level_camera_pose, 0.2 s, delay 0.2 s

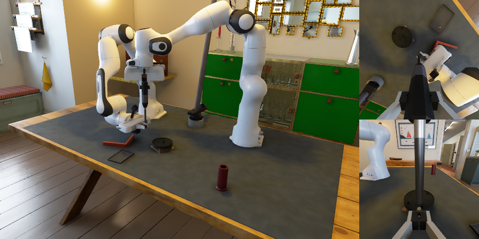R -180 539 1310, 83 0 -55, -55 0 -83, 2. L -172 315 1305, -1 100 0, -99 -1 -12, 32. Camera 633, 1 35 94, 100 -3 0
R455635578583500445445500417002 L457579576499600500401499488032

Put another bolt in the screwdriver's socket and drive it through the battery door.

R455633578583500445445500417000 L457578576499600500401499488000
